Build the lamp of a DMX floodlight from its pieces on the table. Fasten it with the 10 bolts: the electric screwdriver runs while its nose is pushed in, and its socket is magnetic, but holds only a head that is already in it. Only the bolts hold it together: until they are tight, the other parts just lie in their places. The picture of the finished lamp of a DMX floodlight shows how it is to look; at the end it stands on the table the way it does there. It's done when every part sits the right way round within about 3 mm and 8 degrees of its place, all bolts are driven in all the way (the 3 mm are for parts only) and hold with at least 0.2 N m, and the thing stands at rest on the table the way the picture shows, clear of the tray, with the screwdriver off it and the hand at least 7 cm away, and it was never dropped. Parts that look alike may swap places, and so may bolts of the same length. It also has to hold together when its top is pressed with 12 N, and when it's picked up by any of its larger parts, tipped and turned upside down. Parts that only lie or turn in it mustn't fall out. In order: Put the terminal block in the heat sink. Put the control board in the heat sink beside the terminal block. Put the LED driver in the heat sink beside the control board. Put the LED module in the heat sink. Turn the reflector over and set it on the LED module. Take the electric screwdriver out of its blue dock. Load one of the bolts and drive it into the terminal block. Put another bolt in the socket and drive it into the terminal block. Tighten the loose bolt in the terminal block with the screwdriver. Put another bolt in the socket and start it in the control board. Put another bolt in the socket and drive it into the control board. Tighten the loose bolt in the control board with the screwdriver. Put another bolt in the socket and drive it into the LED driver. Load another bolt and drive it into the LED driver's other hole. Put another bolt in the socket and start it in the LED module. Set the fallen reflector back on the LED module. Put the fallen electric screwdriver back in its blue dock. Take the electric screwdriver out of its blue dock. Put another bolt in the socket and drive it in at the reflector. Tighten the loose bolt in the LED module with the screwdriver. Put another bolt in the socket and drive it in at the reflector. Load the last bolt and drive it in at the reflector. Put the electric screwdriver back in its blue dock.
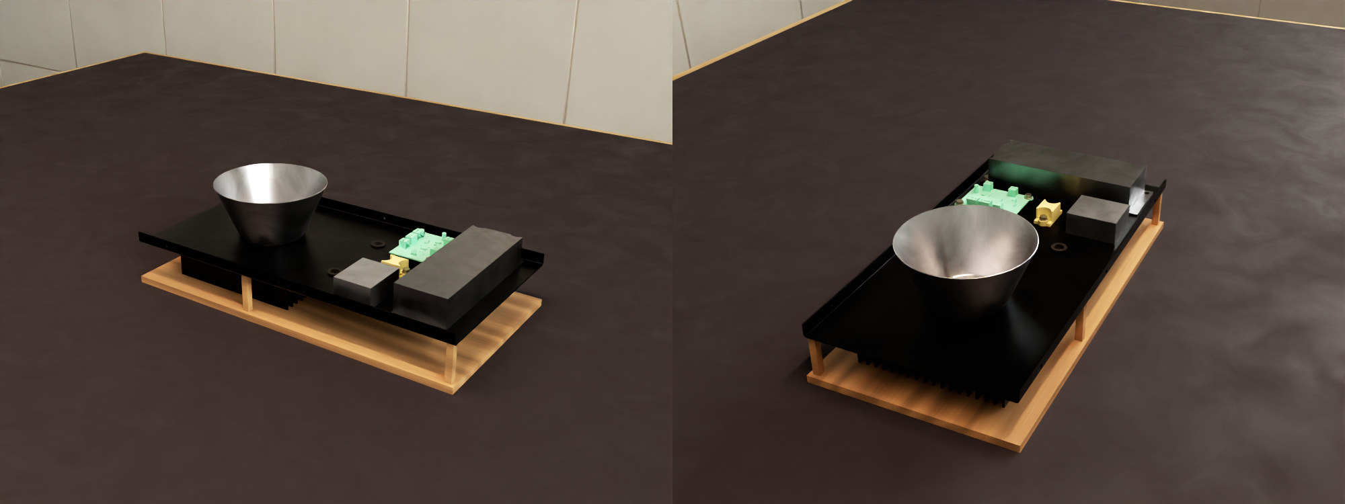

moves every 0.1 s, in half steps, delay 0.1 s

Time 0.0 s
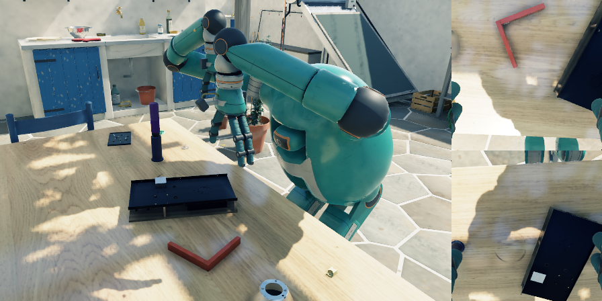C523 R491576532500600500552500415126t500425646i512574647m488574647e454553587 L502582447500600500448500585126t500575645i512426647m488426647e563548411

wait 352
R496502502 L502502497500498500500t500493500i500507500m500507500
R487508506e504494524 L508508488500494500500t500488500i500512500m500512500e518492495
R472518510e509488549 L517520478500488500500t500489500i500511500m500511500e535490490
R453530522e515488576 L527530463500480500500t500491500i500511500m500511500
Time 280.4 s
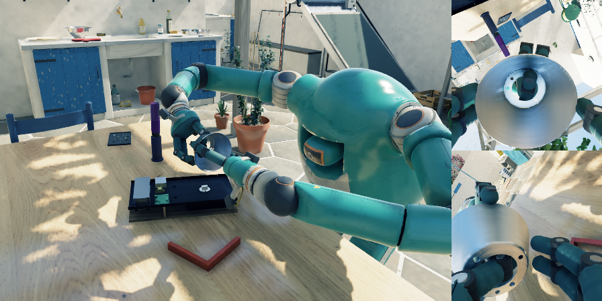C523 R483589452535538415429570502006t500489646i512512646m488513647e475566576 L494584444443499582430448451092t500557646i512448646m488448646e598586372

Rt500498500i500501501
hold
Rt500502501
R501500498t500499501i500503500m500503500 Li500504501
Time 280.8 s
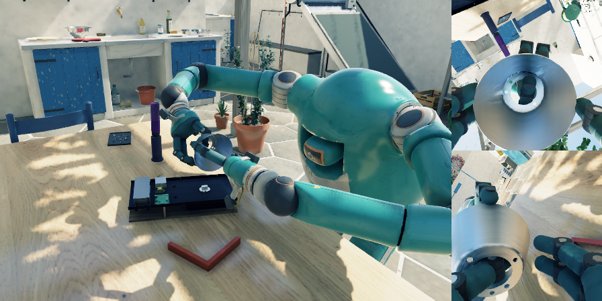C523 R483589452535538415429570502016t500482645i512515647m488515647e475566576 L494584444443499582430448451091t500557646i512448646m488449647e598586372

R501502498492494495500t500498501
R499504497480490490500t500497500i500503500m500503500e498568496
R497506498475488486500t500496500i500504500m500504500e502592494
R496506499475486486500i500503500m500502500e505594489 L499500502t500494500i500505500m500504500
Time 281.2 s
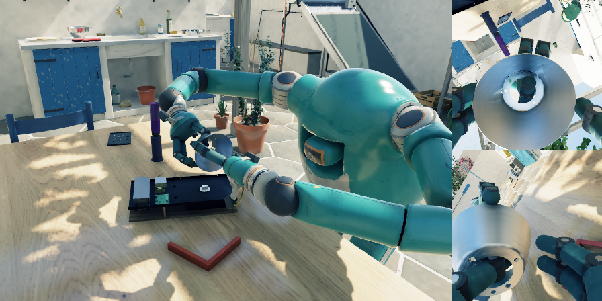C523 R484589451540531414432573495019t500481646i512518647m488518647e475573575 L494584444443499582430448451091t500556646i512448647m488449647e598586372

R497504498475486486500t500495500i500505500m500505500e509592482 Lm500505500
R498508496475488486500t500497500i500503500m500503500e513594477
R498504496474488488500t500495500i500505500m500506500e516588472
R498506499475488486500i500504500m500504500e518584469 Lm500504500
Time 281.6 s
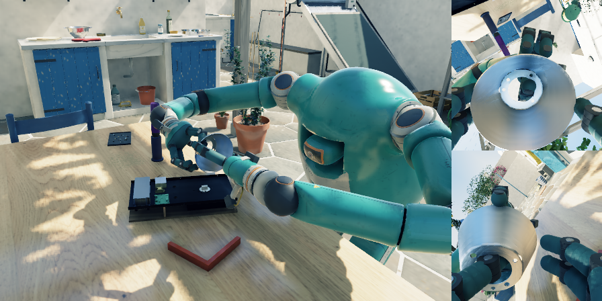C523 R483590451550511414441577475029t500476646i512522647m488522647e476592572 L494584444443499582430448451090t500556645i512449647m488449647e598585372

R493502507484492492500
R489502517e511528498
R480500530
R475502539e512518515
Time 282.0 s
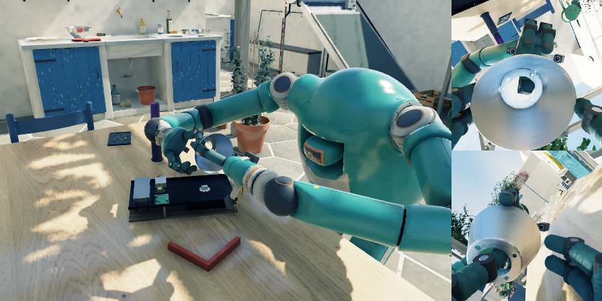C523 R481590453556498417447576463036t500473646i512526647m488526647e480604569 L494584444443499582430448451090t500556645i512449647m488449647e598585372

R476502537
R484502525e507514507
R492500512
R498502503
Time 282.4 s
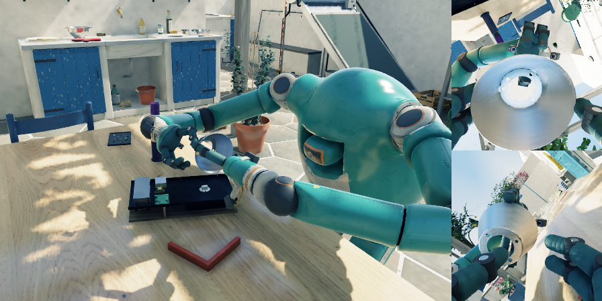C523 R477591459555498417447576463036t500473646i512526647m488526647e482607572 L494584444443499582430448451089t500556645i512449647m488449647e598586372

hold
hold
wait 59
R501502510503500502500e503500507 L498502503493500503500
R502504523508500505500e506498516 L492506509487500506500
